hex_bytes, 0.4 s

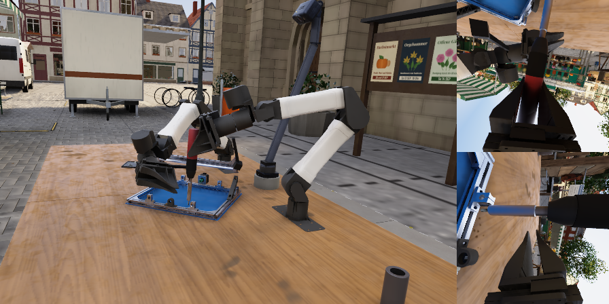R -137 315 922, 42 24 -88, 27 -95 -13, 13. L -95 217 965, -93 38 -5, 5 0 -100, 31. Camera 408, 1 21 98, 100 -5 0

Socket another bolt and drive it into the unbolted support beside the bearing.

7FE804801800800800D228147FF7FF8008067F5B86
